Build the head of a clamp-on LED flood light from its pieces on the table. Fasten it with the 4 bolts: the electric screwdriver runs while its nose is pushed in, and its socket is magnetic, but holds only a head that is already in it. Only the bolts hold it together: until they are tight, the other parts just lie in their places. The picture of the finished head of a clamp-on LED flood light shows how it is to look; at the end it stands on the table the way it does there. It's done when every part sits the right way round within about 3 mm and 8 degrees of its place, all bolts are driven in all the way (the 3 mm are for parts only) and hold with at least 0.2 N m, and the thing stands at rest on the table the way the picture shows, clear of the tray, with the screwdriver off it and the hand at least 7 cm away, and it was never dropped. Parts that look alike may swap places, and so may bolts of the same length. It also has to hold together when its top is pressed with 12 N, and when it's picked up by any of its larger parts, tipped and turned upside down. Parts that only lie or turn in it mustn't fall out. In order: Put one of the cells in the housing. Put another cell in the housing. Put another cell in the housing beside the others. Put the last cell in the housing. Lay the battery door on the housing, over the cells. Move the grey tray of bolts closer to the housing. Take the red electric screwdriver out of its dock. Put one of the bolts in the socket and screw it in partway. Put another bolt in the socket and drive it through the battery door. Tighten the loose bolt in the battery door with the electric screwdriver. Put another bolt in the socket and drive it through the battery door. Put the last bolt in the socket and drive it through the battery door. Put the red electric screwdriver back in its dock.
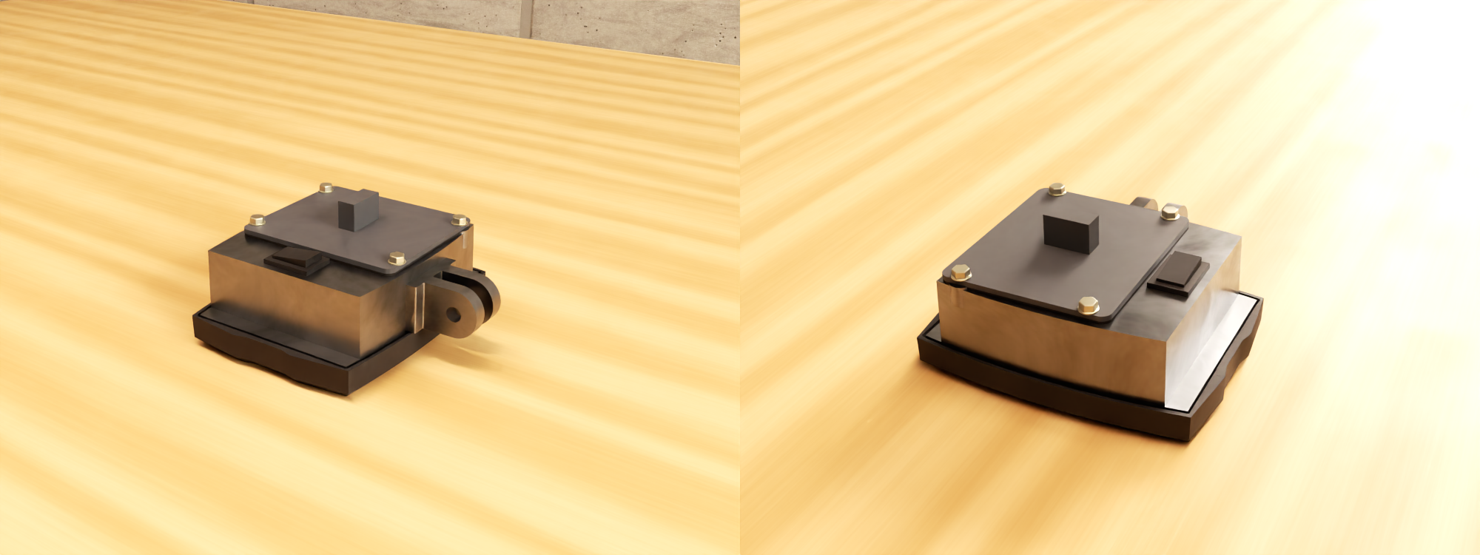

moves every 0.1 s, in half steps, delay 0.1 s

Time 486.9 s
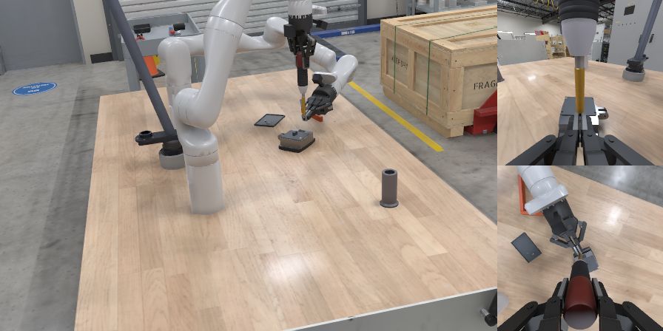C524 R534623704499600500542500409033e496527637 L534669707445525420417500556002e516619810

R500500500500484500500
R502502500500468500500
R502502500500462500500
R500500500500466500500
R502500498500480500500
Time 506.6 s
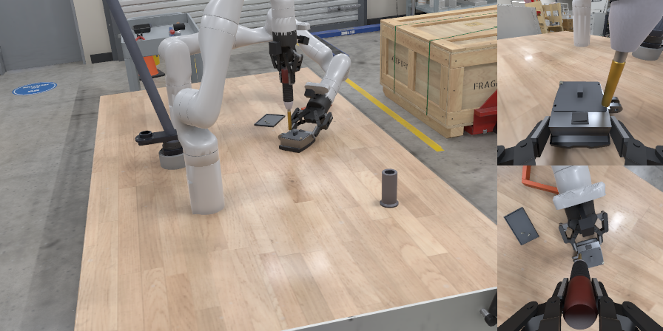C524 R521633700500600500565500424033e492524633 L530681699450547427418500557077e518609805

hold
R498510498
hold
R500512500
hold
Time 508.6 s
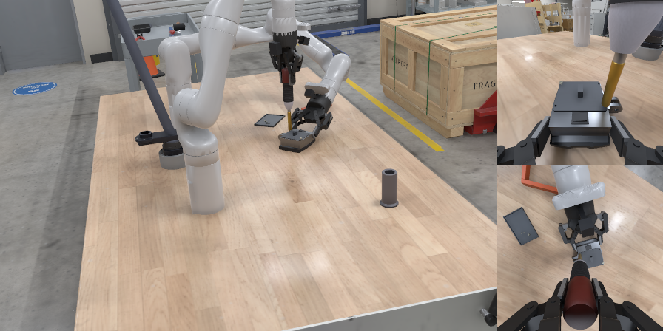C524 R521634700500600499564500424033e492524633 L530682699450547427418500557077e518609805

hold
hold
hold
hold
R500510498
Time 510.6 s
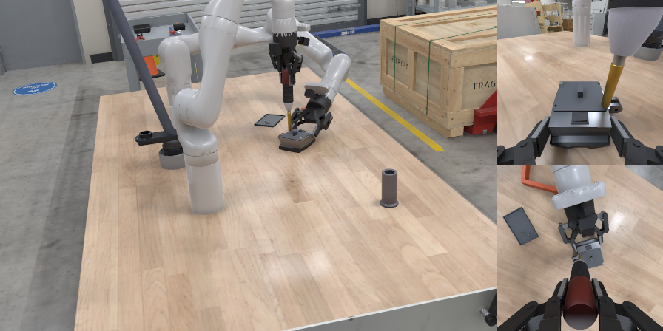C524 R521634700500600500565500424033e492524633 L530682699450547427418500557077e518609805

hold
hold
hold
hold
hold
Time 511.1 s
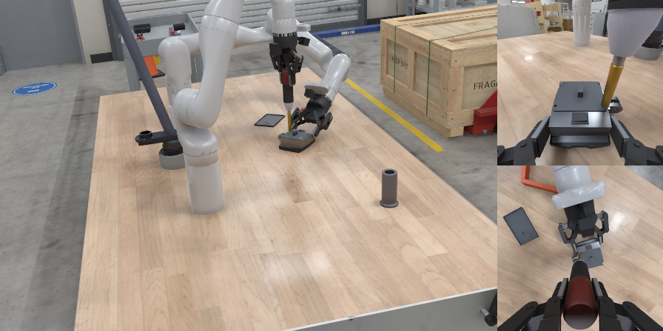C524 R521634700500600500565500424033e492524633 L530682699450547427418500557077e518609805

hold
hold
hold
hold
R500508498
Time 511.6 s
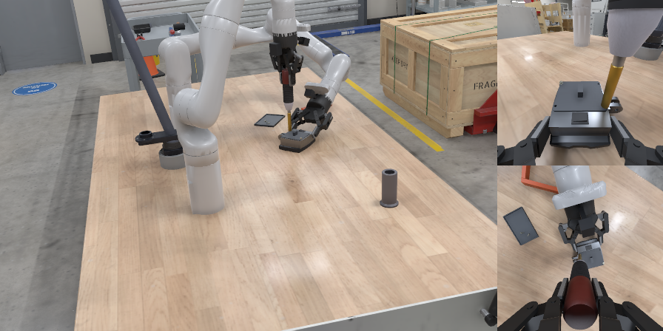C524 R521634700500600500565500424033e492524633 L530682699449547427418500557077e518610805

hold
R500512498
R500514498
hold
hold
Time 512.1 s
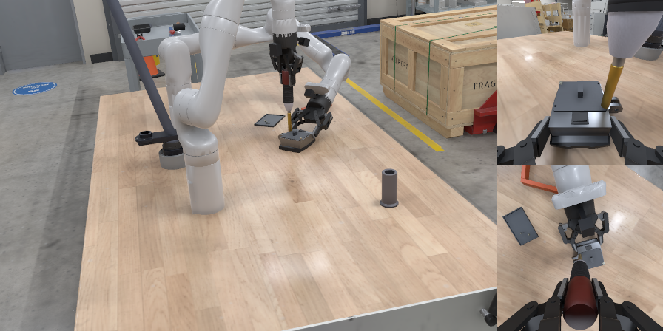C524 R521635700500600500565500424033e493524633 L530682699449547427418500557077e518609805

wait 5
L498506500500502500500
hold
hold
hold
hold
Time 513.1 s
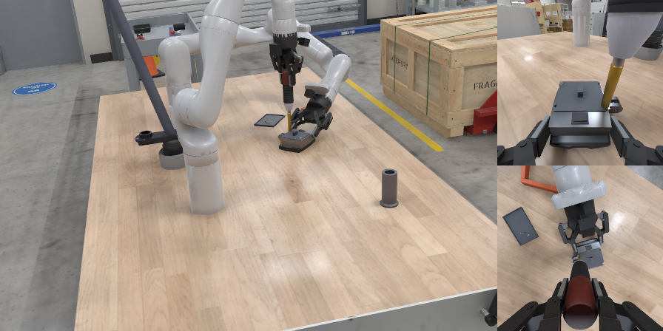C524 R521635700500600500565500424033e493524633 L530682699449546427418500557077e519610805

hold
hold
hold
hold
hold
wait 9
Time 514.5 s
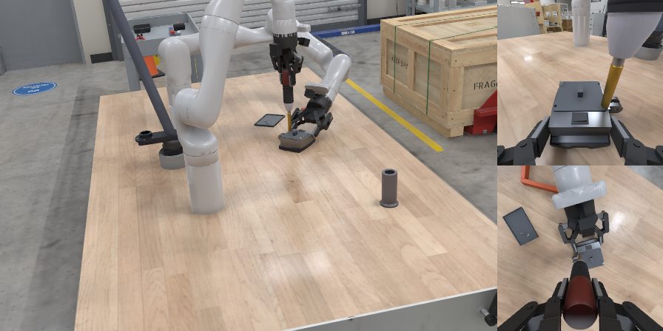C524 R521635700500600500564500424033e493524633 L530682699449546428418500558077e519610805

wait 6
R498510498
R498508498
R500498498
R500486498
R498474498
R499460496
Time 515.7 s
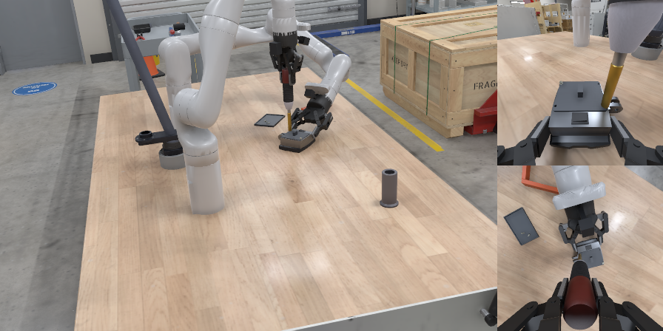C524 R521634700500600500564500424033e492524632 L530682699449546427418500558077e519610805

R505460487
R511476470
R519486453
R519494443
R520498441
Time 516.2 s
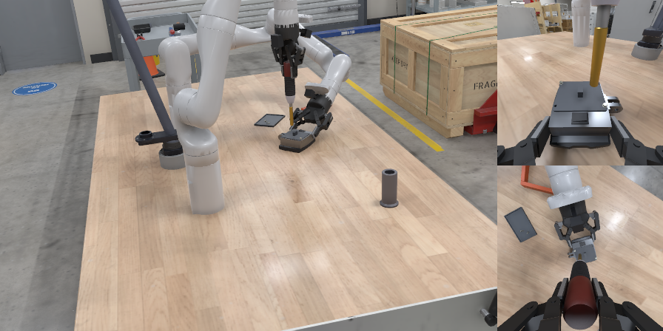C524 R523627694500600499565500424033e490521627 L530682699449546428418500558077e519610805

R523498442
R521502453
R514512466
R504516482
R502514492
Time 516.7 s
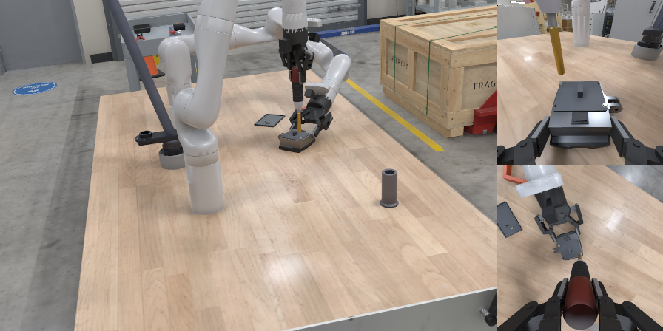C524 R528628681500600500565500424033e488519620 L530682699449546428418500558077e519610805

R498508500
hold
hold
hold
hold
hold
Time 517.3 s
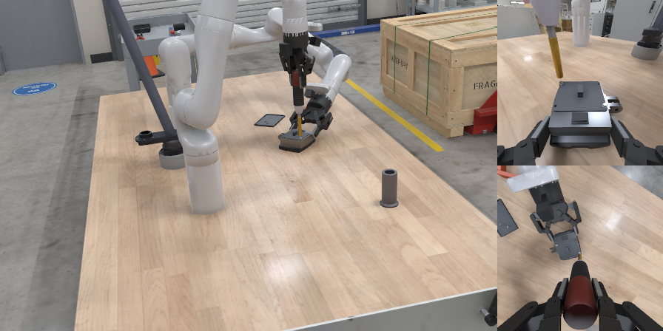C524 R528630680500600499564500424033e489519620 L530682699449546428418500558077e519610805

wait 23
R500500500
R502502502
R503506503
R502510502502500500500
R500514502
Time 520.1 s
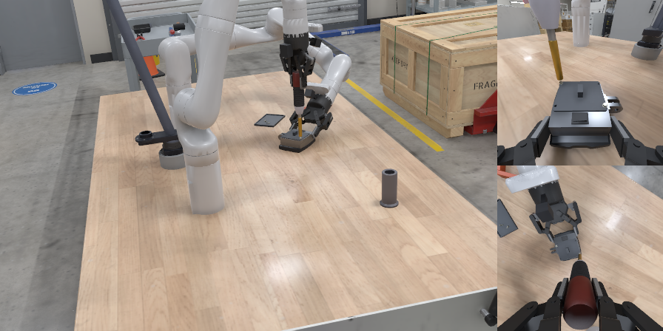C524 R528632680500600500564500424033e489519620 L530682699449546428418500558077e519610805

R500514502
R500512500
R500514500
R498514498
hold
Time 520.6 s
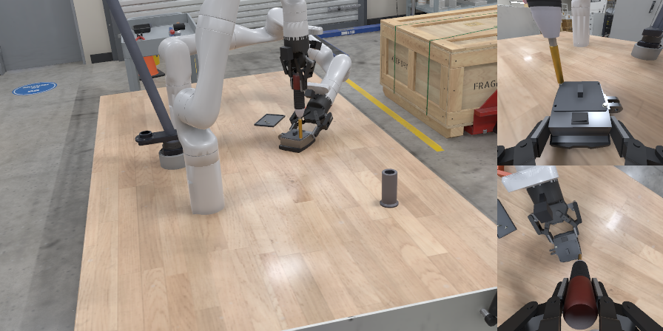C524 R528634680500600500564500424033e490519621 L530682699449546428418500558077e519610805

hold
R500510500
hold
hold
hold
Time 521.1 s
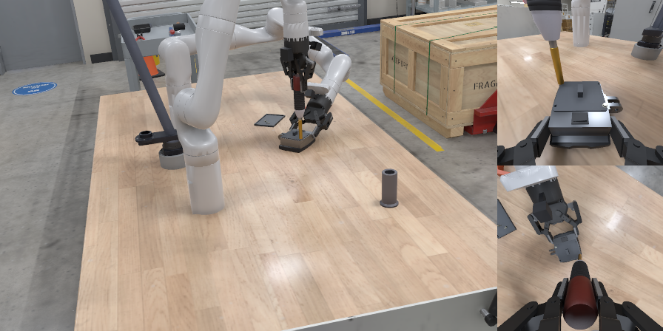C524 R529634680500600500565500424033e490519621 L530682699449546428418500558077e519610805

R498510498
R500510498
hold
hold
R500510500
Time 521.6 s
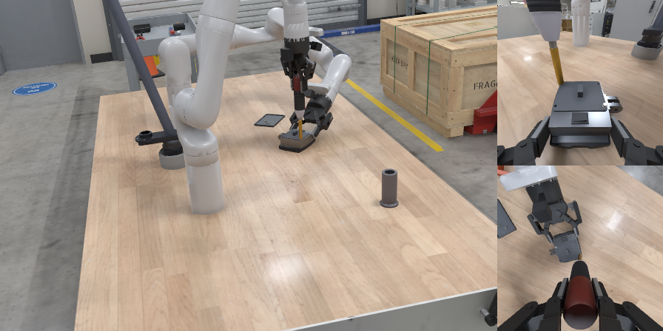C524 R529634680500600500565500424033e490520621 L530682699449546428418500558077e519610805

hold
hold
R498512500
hold
hold
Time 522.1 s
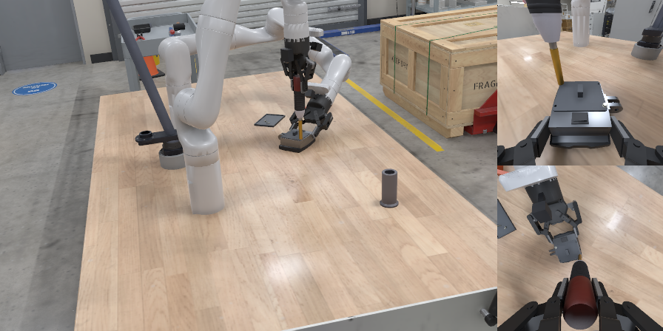C524 R529635680500600500564500424033e490520621 L530682699449546428418500558077e519610805

hold
hold
R500510500
hold
hold
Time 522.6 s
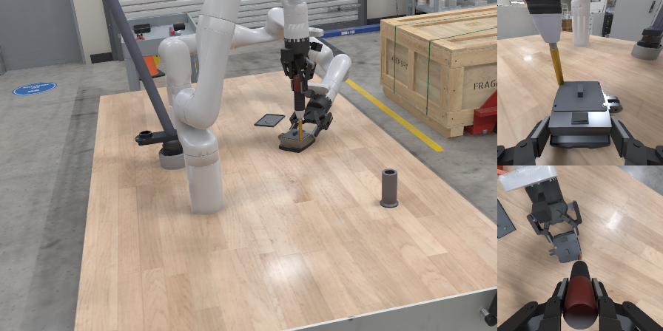C524 R529635681500600500565500424033e491520621 L530682699449546428418500558077e519610805

hold
hold
hold
hold
hold
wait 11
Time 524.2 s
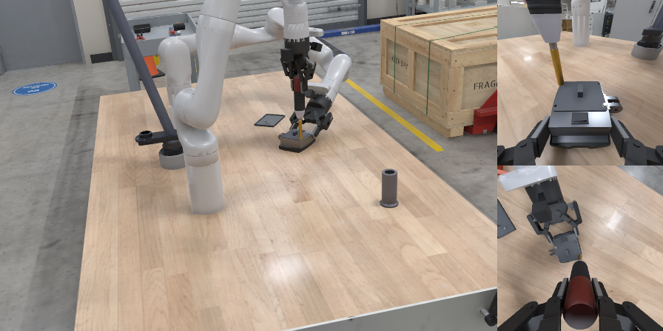C524 R529635681500600500564500424033e490520621 L530682699449546428418500558077e519610805

hold
hold
hold
hold
hold
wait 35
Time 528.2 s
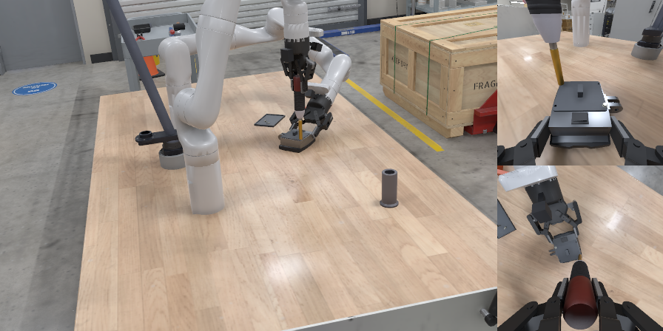C524 R529635681500600500564500424033e490520621 L530682699449546428418500558077e519610805

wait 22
R500508500
R498502500
R498494498
R498482498 L498504498
R498466500 L498502498
R500444502 L498500500500500500514
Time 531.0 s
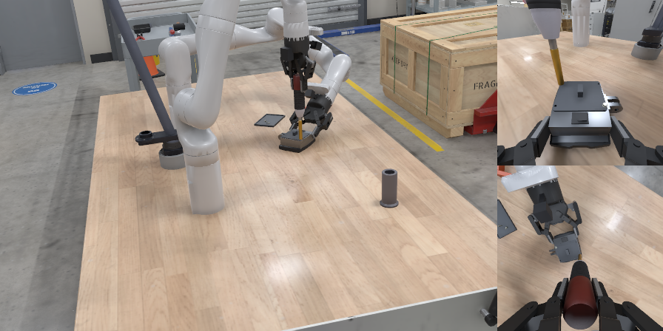C524 R528633680500600501564500424033e489519620 L530682699449546428418500558077e519610805

R499438504
R499442504 L498498500
R500452502 L502496500
R500468498 L502492500
L502484500
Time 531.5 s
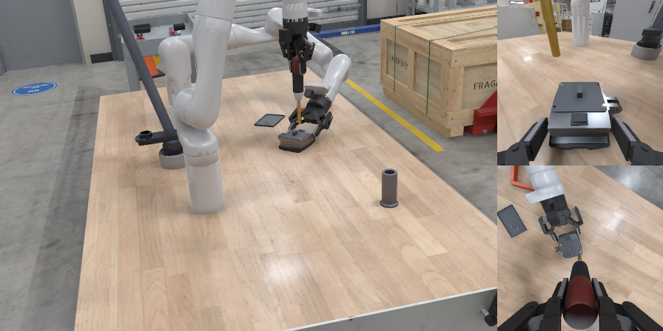C524 R528619681500600500564500424033e486517617 L530681699449546428418500558085e519609805

R502494500 L503476505
L512470517
R500498500 L518470529502498500460
L519474543507496504460
L509474551517492508460
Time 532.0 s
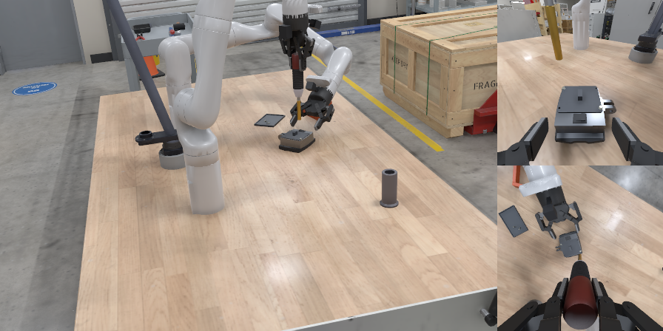C524 R528618681500600500564500424033e486517617 L532675702449547428418500557085e517605806

L494472552532482513460e473400508
L479468547545472518460e465356490
L470468542553464520500e456328461
L466472541557460521500e448320429
L467478536555458519500e445332401
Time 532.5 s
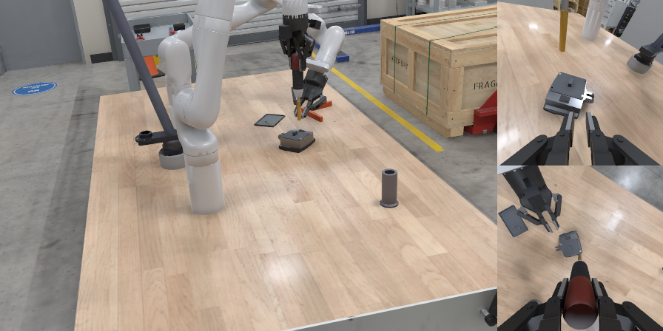C524 R528618681500600500564500424033e486517617 L528667716457565437410470531010e507567800

L471488537554456516500e441356388
L473494537549454511500e440382394
L474496535545452508500e438402396
L473500537545452508500e438420394
L474500535542452505500e438432392
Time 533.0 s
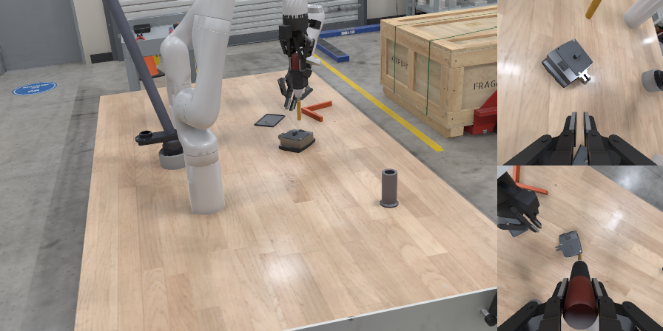C524 R528618681500600500564500424033e486517617 L520665726470585456414456473010e492537772

L476500535538452503500e438444394
L476504534539450501500e441456398
L476514532537448498500e445468401
L474522533536446496500e451480401
L474528535534446493500e456488412
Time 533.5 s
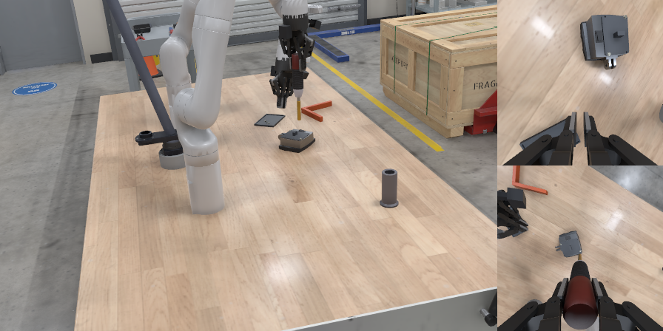C524 R528618681500600500564500424033e486517617 L514666734483595474437469429010e480528751

L472534535533448491500e464494424
L471540537529450490500
L472542535525458491500
L474542531518470492500
L483534519512484494500
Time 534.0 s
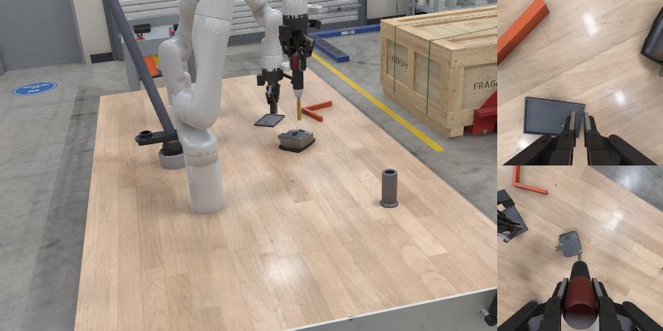C524 R528618681500600500564500424033e486517617 L506676744498600496480496402010e473527733

L491522510
L497510503
L498504502
hold
L500500500500500500500
hold
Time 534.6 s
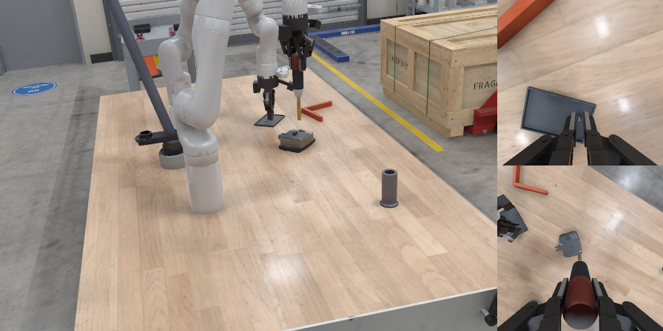C524 R528618681500600500564500424033e486517617 L505680746500600500484500401010e475528732

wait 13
L500502500
L500504500
L498508500500502500500
L498514502500504500500
L497516503
L501516504
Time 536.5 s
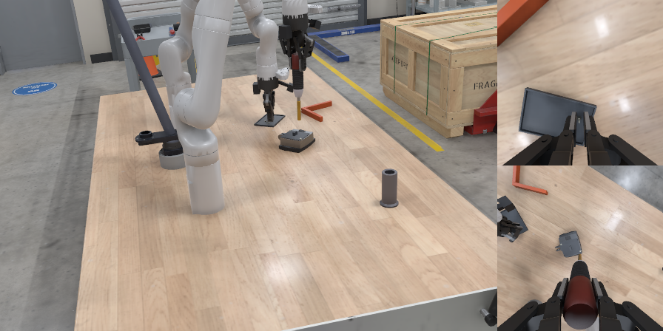C524 R528618681500600500564500424033e486517617 L504682746500600500483500401010e476529732

L502512500
L500508500
hold
hold
hold
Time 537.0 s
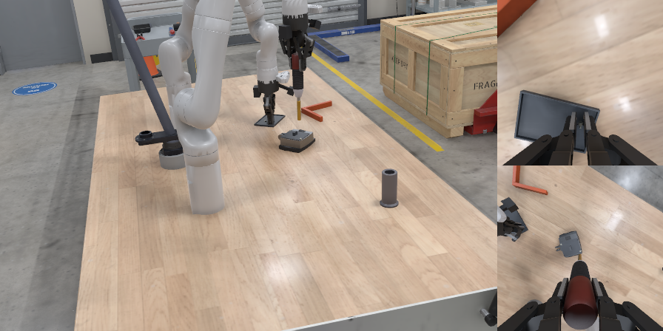C524 R528618681500600500564500424033e486517617 L504684746500600500483500402010e479531733

L500502500
hold
hold
L500502500500500500497
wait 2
L500502500500500500497
hold
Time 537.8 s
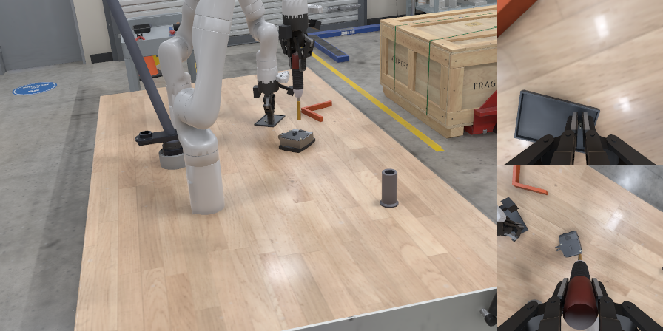C524 R528618681500600500564500424033e486517617 L504684746500600500483500402006e479531733

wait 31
L500500500
L500498500
L502492502500508500500
L503486507500520500500e489492504
L505488513500534500500
L506494518500552500500
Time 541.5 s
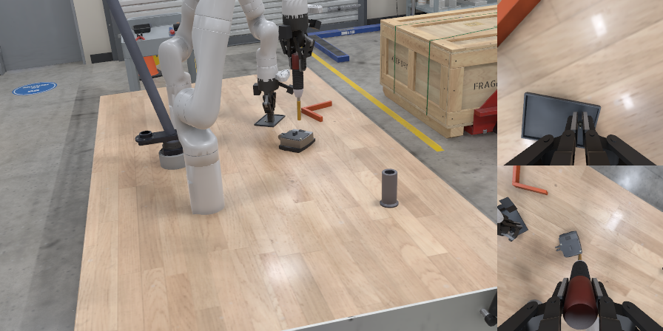C524 R528618681500600500564500424033e486517617 L505682748500600500469500405006e478529735

L507498522500564500500
L507500522500566500500
L508502520500560500500
L507508516500544500500
L504514509500526500500
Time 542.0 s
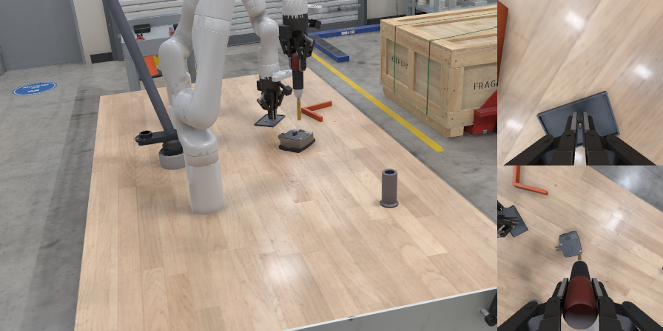C524 R528618681500600500564500424033e486517617 L507683753500600500424500434006e480529745

L501514504500512500500
L500508500
hold
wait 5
L500504500500500500507
hold
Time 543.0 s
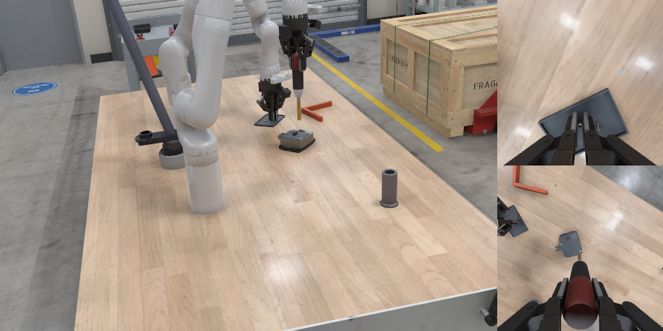C524 R528618681500600500564500424033e486517617 L507684754500600500421500439006e482530746

hold
hold
L494504499500500502497
L496504499
hold
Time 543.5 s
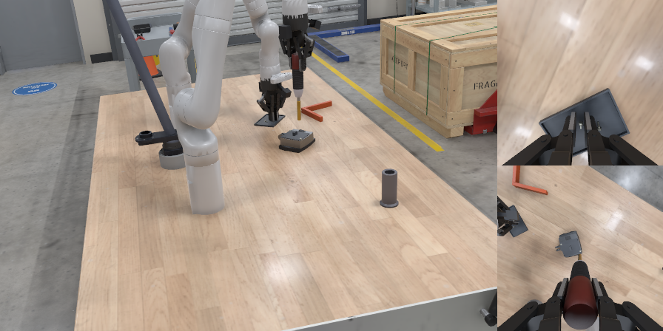C524 R528618681500600500564500424033e486517617 L507684754500600500421500439010e482530747

L498500500500498500500
L498496502
L494488507
L491480512500500500505
L483482519
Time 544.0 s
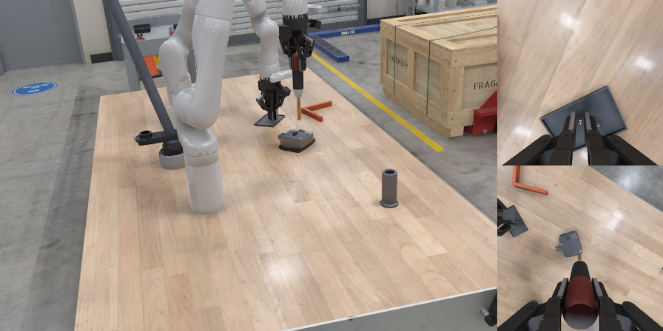C524 R528618681500600500564500424033e486517617 L506682755500600500421500439014e480528747

L481488520
L487494513
L495498505500500500497
hold
L500500500500500500492
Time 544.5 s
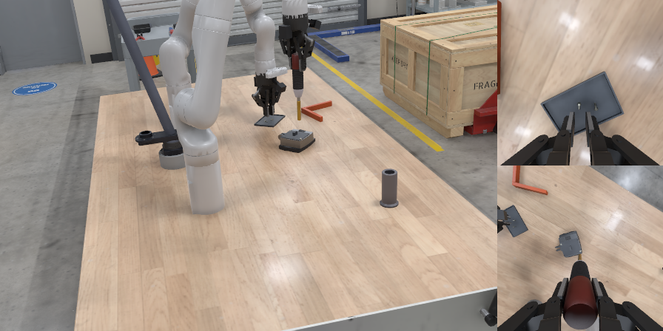C524 R528618681500600500564500424033e486517617 L504680758500600500421500439016e477526750

hold
L500500500
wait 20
L500502500
L502506500
L502510500
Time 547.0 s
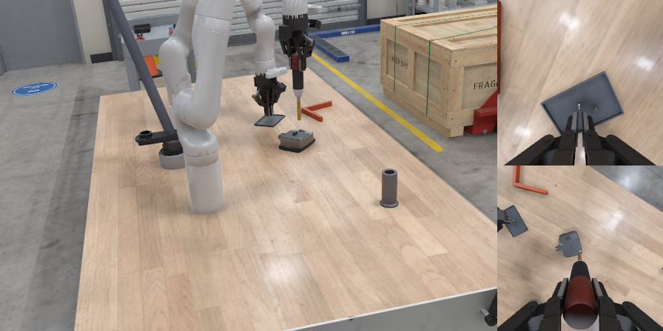C524 R528618681500600500564500424033e486517617 L504681758500600500421500439006e478527750

L502514500500502500500
L500514500
L498512498
L501508496
L501504496
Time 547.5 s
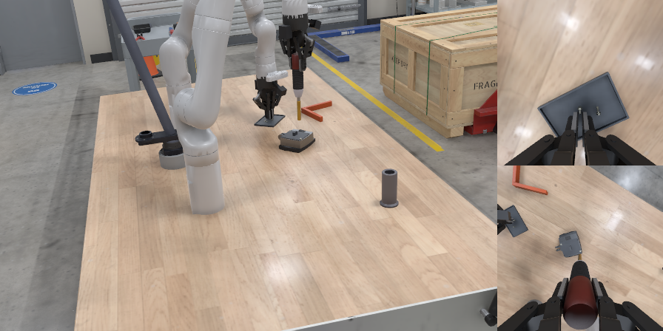C524 R528618681500600500564500424033e486517617 L504684758500600500420500440006e481529751

L503500497
L505500495
L505502497
L500506498
hold
